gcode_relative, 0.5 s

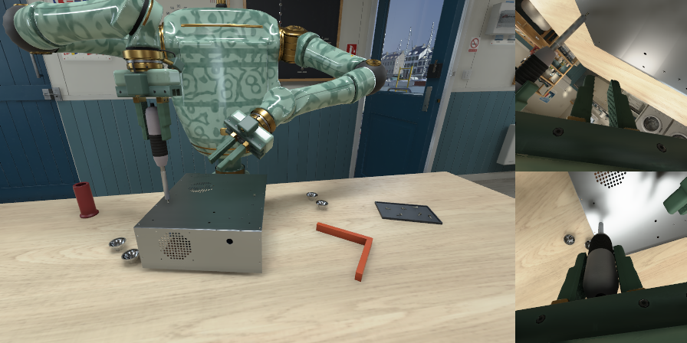R 463 -156 266, 0 0 -100, 33 94 0, 31. L 475 -35 202, 43 -75 -51, 57 66 -49, 18. Base. Camera 978 -21 364, -93 13 -35, 15 99 -1

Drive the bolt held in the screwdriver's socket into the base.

T1 G91 G1 X-0.2 Y0.8 Z-2.4 A0.0 B0.0 C0.0 S0.3
